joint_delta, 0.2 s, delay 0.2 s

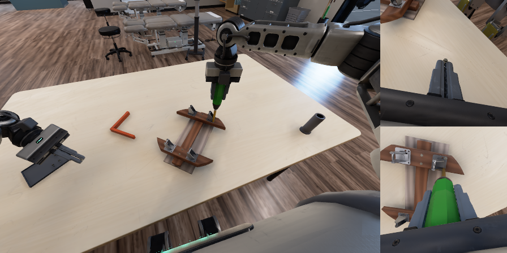R joints 94 45 -96 88 -87 87 60, 497 -235 194, 0 0 -100, -29 -96 0, 33. L joints 49 52 -54 67 -62 103 -116, 402 275 114, -42 -70 -58, -82 56 -9, 2. Torso joints 410. Base. Head -15 50. Camera 114 -20 519, 62 -17 -77, -26 -97 0

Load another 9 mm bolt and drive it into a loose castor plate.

R495500498498499495498490 L372471544594690423603498 B500500500
